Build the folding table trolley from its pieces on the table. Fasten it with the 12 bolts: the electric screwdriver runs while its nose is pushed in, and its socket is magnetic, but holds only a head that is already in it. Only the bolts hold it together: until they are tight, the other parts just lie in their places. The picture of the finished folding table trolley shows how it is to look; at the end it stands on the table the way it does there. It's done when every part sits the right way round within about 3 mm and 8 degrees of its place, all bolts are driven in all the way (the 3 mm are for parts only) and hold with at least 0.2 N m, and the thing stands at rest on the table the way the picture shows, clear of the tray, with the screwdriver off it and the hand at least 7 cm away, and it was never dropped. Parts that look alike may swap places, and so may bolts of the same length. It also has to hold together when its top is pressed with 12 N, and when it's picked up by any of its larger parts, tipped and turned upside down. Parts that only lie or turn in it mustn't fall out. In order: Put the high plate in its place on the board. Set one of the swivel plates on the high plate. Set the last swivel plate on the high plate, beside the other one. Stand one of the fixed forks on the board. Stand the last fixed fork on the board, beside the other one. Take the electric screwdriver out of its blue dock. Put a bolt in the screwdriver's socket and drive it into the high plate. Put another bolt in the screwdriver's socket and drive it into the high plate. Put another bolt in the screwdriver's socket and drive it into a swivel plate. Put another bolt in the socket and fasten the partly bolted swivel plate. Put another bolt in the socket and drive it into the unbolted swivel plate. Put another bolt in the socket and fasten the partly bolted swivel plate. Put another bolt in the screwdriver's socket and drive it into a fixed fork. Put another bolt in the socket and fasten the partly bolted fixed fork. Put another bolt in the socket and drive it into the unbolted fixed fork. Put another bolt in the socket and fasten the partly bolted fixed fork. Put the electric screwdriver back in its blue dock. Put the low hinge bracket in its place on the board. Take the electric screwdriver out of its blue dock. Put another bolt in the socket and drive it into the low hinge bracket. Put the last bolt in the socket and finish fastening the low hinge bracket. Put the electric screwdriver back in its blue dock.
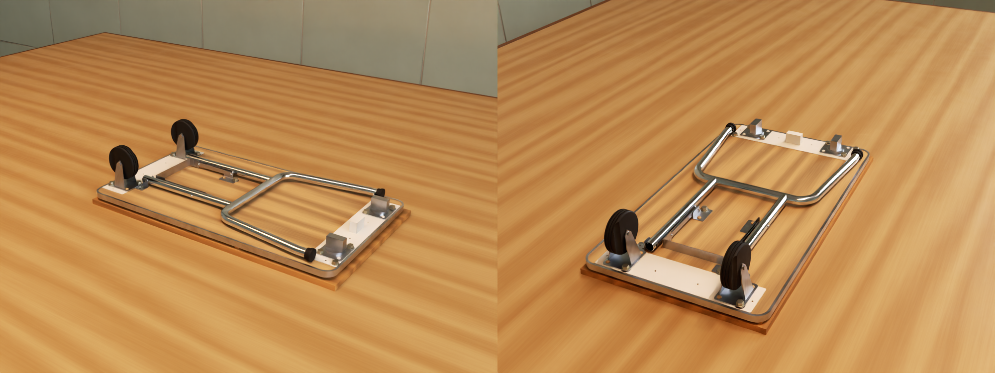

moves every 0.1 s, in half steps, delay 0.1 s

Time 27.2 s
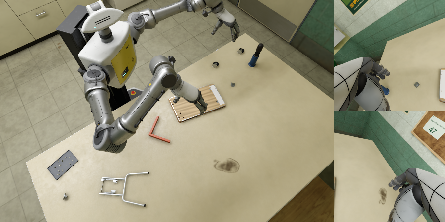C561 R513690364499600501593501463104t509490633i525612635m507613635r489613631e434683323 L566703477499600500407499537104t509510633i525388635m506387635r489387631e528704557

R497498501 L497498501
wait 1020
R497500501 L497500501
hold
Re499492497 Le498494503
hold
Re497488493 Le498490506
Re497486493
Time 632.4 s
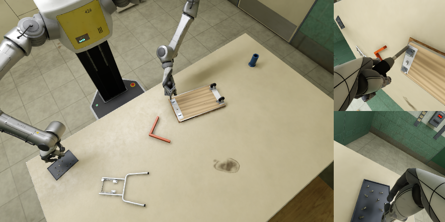C561 R336768327508600494411504454000t518540622i519562624m507547580r489544572e293664363 L504746416573532440567452556000t525419621i525416602m506444588r488457580e524661514

L500498504
hold
L502498501
L500496500
L496498502
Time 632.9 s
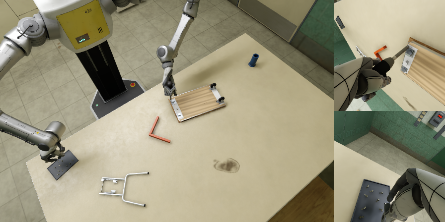C561 R336768327508600494411504454000t518540622i519562624m507547580r489544572e293664363 L504746416573532440567452556000t525419621i525416602m506444588r488457580e524661514

hold
hold
hold
L499500502
hold
hold
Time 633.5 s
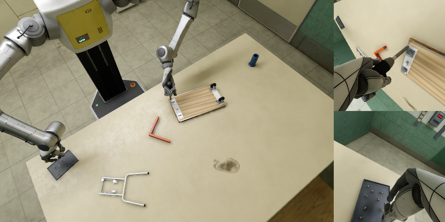C561 R336768327508600494411504454000t518540622i519562624m507547580r489544572e293664363 L504747416573532440567452556000t525419621i525416602m506444588r488457580e524661513

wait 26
L501500503500500500500
L501504503
L501504503
L499502502498500499500
L499504502
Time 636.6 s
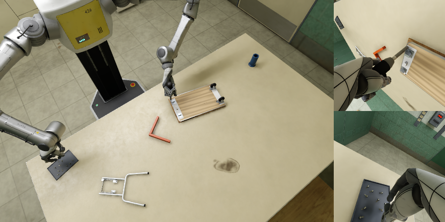C561 R336768327508600494411504454000t518540622i519562624m507547580r489544572e293664363 L504748416573531440567452556000t525419621i525416602m506445588r488457580e524662513

L502506501499500497500
hold
L502504501
hold
L502504504
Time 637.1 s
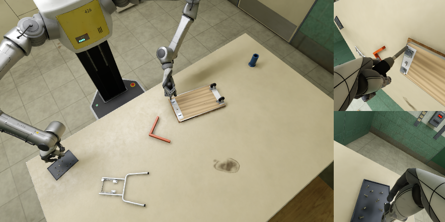C561 R336768327508600494411504454000t518540622i519562624m507547580r489544572e293664363 L504748416573531439567451556000t525419621i525416602m506445588r488457580e524663513

L500504504i500506498
hold
L500504500
hold
L502504501
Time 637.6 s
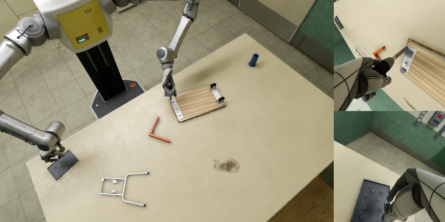C561 R336768327508600494411504454000t518540622i519562624m507547580r489544572e293664363 L504748416573531439567451556000t525419621i525416602m506445588r488457580e524663513

L503504502
L501504506e499504490
hold
L499504502
hold
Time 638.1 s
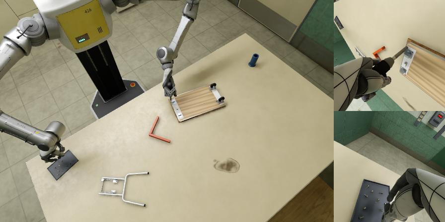C561 R336768327508600494411504454000t518540622i519562624m507547580r489544572e293664363 L504749416573531439567452556000t525419621i525416602m506445588r488457580e523662512

hold
hold
L502504501
hold
L501504503
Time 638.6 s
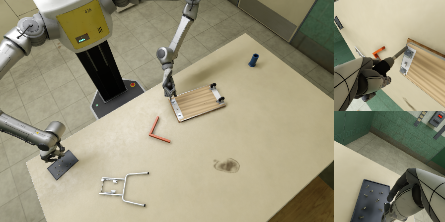C561 R336768327508600494411504454000t518540622i519562624m507547580r489544572e293664363 L504749416573531439567451556000t525419621i525416602m506445588r488457580e523662512

hold
L502504504
hold
L501504503
hold
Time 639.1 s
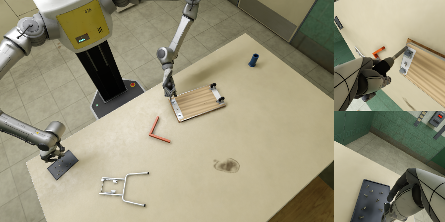C561 R336768327508600494411504454000t518540622i519562624m507547580r489544572e293664363 L504749416573531439567452556000t525419621i525416602m506445588r488457580e523662512

L501506503
hold
hold
L501502503
L501500503
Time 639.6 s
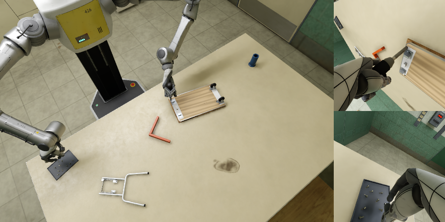C561 R336768327508600494411504454000t518540622i519562624m507547580r489544572e293664363 L504749416573531439567452556000t525419621i525416602m506445588r488457580e523663512

L501498503
L501498503500500500500r500499495
L499498502
hold
hold
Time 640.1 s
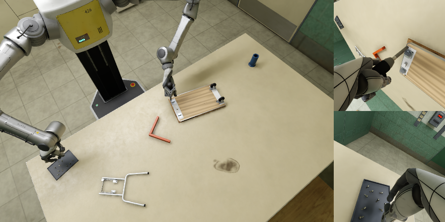C561 R336768327508600494411504454000t518540622i519562624m507547580r489544572e293664363 L504749416573532440567452556000t525419621i525416602m506445588r488457579e524662513

L499504502499500497500
L499506502498500496500
L501508503
hold
L502506501499500497500r499499495
Lm500501496
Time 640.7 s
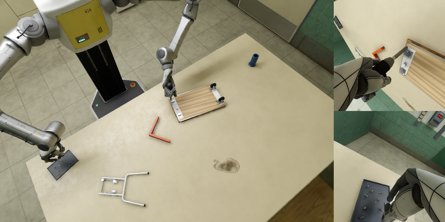C561 R336768327508600494411504454000t518540622i519562624m507547580r489544572e293664363 L504749416574531440566451557000t525419621i525416602m506445588r488457579e523663512

hold
L501504503
hold
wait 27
L501500503
L501496503498500499500
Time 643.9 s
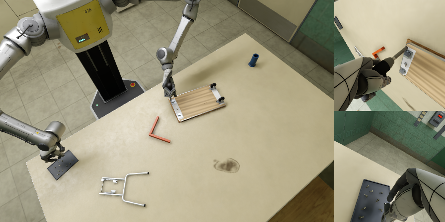C561 R336768327508600494411504454000t518540622i519562624m507547580r489544572e293664363 L504749416573531440567451556000t525419621i525416602m506445588r487457579e523663512

L501496503500500500500
L501498503
hold
hold
L499502502
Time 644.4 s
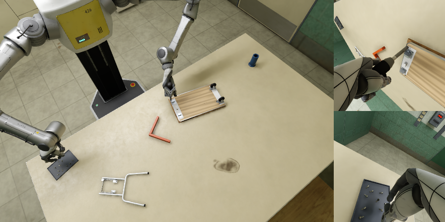C561 R336768327508600494411504454000t518540622i519562624m507547580r489544572e293664363 L504749416573531440567451556000t525419621i525416602m506445588r487457579e524662513

L499504502498500496500
L501506503
L501508503
hold
Lr500499495
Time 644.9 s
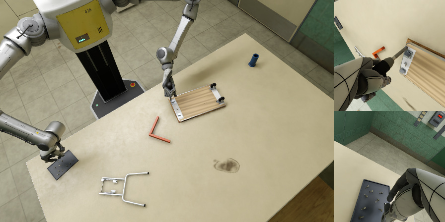C561 R336768327508600494411504454000t518540622i519562624m507547580r489544572e293664363 L504749416574530440567451557000t525419621i525416602m506445588r487458579e523663512

hold
hold
hold
hold
hold
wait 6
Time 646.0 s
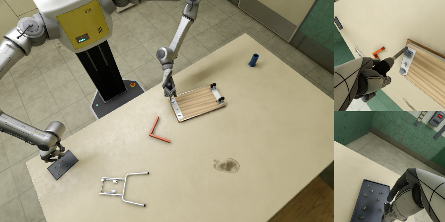C561 R336768327508600494411504454000t518540622i519562624m507547580r489544572e293664363 L504749416573531439567451556000t525419621i525416602m506445588r488458579e523663512

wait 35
R499504502
R499522502 L501498503500500500500
R499538502 L501492506498500503500
R499542502 L507496514487498509500
R501538503498498499500 L515500524477498514500
R501528503 L519504533469500518500e497534567
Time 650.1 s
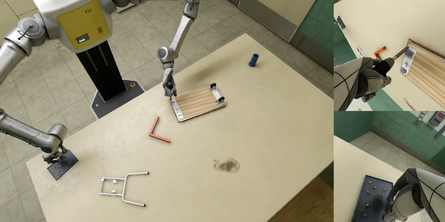C561 R336776327508600494411504454000t518540622i519562624m507547580r489544572e295669362 L504749417573531439568456558000t525419621i525416602m506445588r488458579e524664516

R499518502e512516496 L521508537465500521500
R499508502 L521512537465500521500
R500500500500500500500t500502500i500498500 L522514533465500521500
R499502502t501505500i500496500 L518516528468502520500
L512514522475502517500
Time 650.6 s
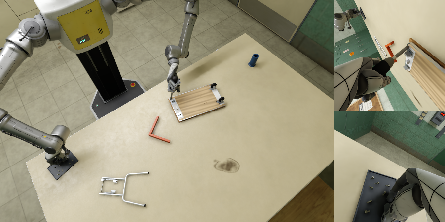C561 R336780327508599494412504453000t518540622i519560623m507547580r489544572e296672362 L510752427567524430573491567000t525419621i525416602m506445588r488457579e522674533

Rt501505500i500496500 L507504512485500509500
Rt500502499i500499499m500500499r500500499 L501494503
Rt500503499i500497499m500500497r500500497 L499486502
Rt500503499m500500496 L501482503
Rr500500497
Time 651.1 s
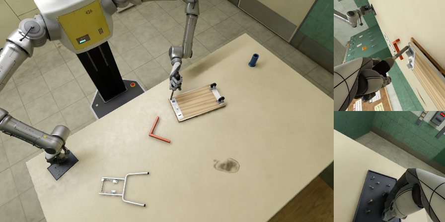C561 R336780327508599494412504453000t519545622i520557623m507547579r489544570e296672362 L512752429565521427574501567000t525419621i525416601m506445588r488458579e522675534

Rm500500497r500500497
Rr500501497 L499498502
Rm500500498
hold
hold
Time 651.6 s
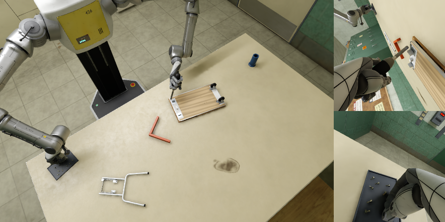C561 R336780327508599494412504453000t519545623i520557623m507547574r489545566e296672362 L512751429566521427574501567000t525419621i525416601m506445588r488458579e522674535

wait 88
R499498502 L499496502
R499484502 L501480506
R501464503 L504460509
R520454513500512500500 L495446492501506503500e502460504
R548454528500528500500 L479442465500512504500
R570464535502538501500 L466456438498514511500
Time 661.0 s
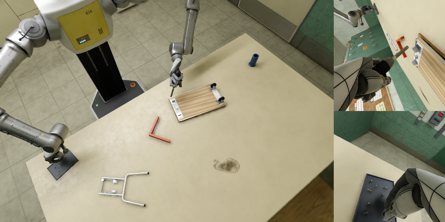C561 R339773329508599493409504459000t519545623i519557623m507547574r489545566e297670361 L511742428563521426576502565000t525419621i525416601m506445588r488458579e522667536

R581476540503540502500e577518480 L459476424494514517500
R584488544503540502500 L452494419492514528500
R584492547502538501500 L449500420490512534500
R584496547504538500500 L448510429491510537500
R584494547504536500500 L448512436490510538500
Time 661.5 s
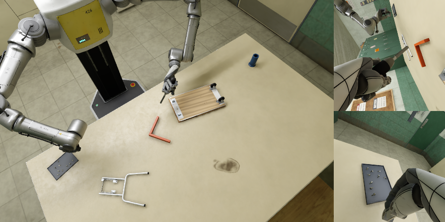C561 R359768339504600492401504491000t519545623i519557623m507547574r489545566e313674357 L501739409550527418580520556000t525419621i525416601m506445588r488458579e523671522

R584496547506534499500 L449520446491508540500
R585496545506534499500 L452522453492506535500
R585498542508534498500 L456522465495504523500
R583498541508534498500e573526509 L463522476498502511500
R580500542509534496500e575512510 L470518483500502504500
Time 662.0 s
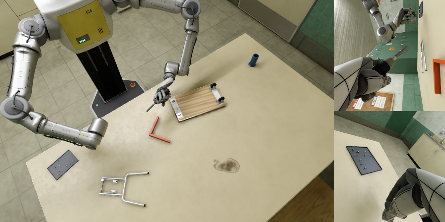C561 R383768351502600497403503524000t519545623i519557623m507547574r489545566e333684357 L487745394535534413573549548000t525419621i525416601m506445588r488458579e521684508

R582500543509534494500 L474512488
R583498541509534494500 L483506494
R582498543512532493500 L491502499
R582498543513532491500
R581498544511534490500
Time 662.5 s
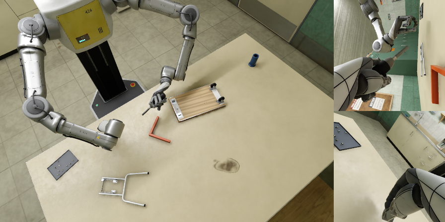C561 R406768363506600505416502554000t519545623i519557623m507547574r489545566e350689361 L482749390534534412572550547000t525419621i525416601m506445588r488458579e519688504

R581498544512534489500
R579498543513534487500 L497496501
R575496543512532484500
R570492540511532483500
R561486534511530483500
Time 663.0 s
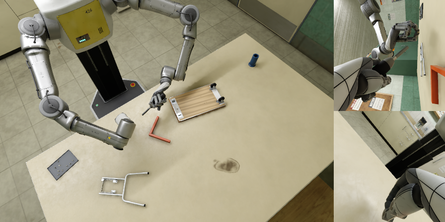C561 R429767375517598513437501578000t519545623i520557623m507547574r489545566e361697367 L482749390533534412572550547000t525419621i525416601m506445588r488458579e519688504

R551484528509526482500
R543482525507520485500
R536478521505516489500
R525476516503510492500
R514476511
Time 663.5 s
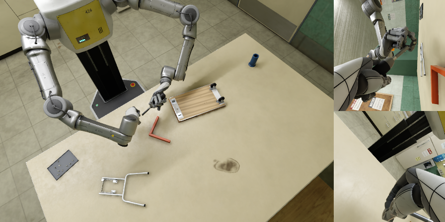C561 R444763383531594515456500590000t519545623i520557623m507547574r489545566e363701369 L482749390533534412573550547000t525419621i525416601m506445588r488458579e519688504

R507484507
R501492503
R497496501501500498500
hold
hold
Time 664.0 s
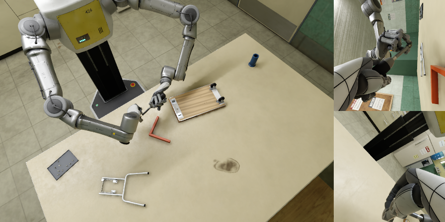C561 R447760384533593515458501591000t519545623i520557623m507547574r489545566e363700369 L482749390533534412572550547000t525419621i525416601m506445588r488458579e519688504

hold
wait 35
R498496503
R501494506
R503494507
R504494505
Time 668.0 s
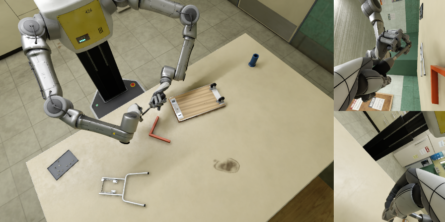C561 R447759385534593515458501591000t519545623i520557623m507547574r489545566e363700369 L482749390533534412573550547000t525419621i525416601m506445588r488458579e519688504

hold
R500496504
hold
R498498503
R499498502
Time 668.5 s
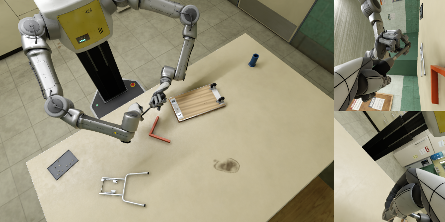C561 R448759385534593515458501591000t519545623i520557623m507547574r489545566e364699369 L482749390533534412573550547000t525419621i525416601m506445588r488458579e519688504

R501496503
R500496504
R500494504
R500494504493504496500 L498500503507494504500
R497496505480512490500 L496502507519486512500
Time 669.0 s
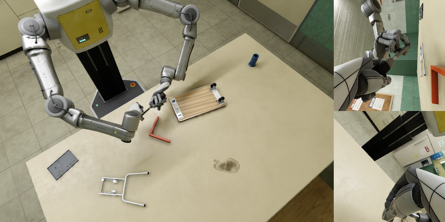C561 R449758386534593514458501591000t519545623i519557623m507547574r489545566e365699369 L482749390534535412572550548000t525419621i525416601m506445588r488458579e519688504

R496496507474518486500 L494504510526480514500e502502511
R495496508473520483500 L494504513528480516500
R496498507476518482500 L494504513527480517500
R496498507475518484500 L494504513525480516500
R496500507475518484500 L491504513526480514500
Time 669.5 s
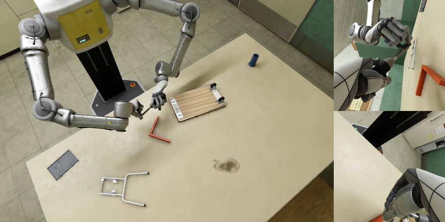C561 R449758386547586482478531592000t519545623i519557624m507547574r489545566e352697364 L482752394540561432554544572000t525419621i525416601m506445588r488458579e520687507

R496498507475518484500 L491502513528480516500
R496498507475518484500 L491502513528478516500e502470471
R498502506473518483500 L492500512528478516500
R497502505480514487500 L494500510521484511500
R494500501
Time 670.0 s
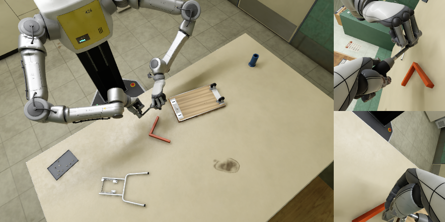C561 R449759387553572456498553585000t519545623i520557623m507547574r489545566e347694362 L481754398540580455536532588000t525419621i525416601m506445588r488458579e521681503

R494500498 Li500506498
R492502497
R492502497
R490502496
R490502496
